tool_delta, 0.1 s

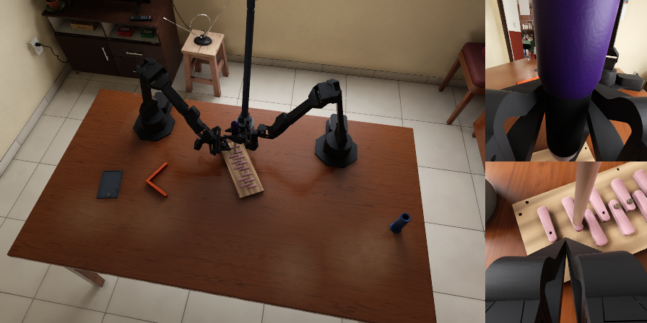R -82 1366 977, 60 80 0, 1 -1 -100, 0. L -78 1227 963, -100 -1 -5, -5 1 100, 29. Camera 1395, -1 83 55, 100 1 0

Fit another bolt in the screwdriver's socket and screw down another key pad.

R500500500 L500500500500500500490
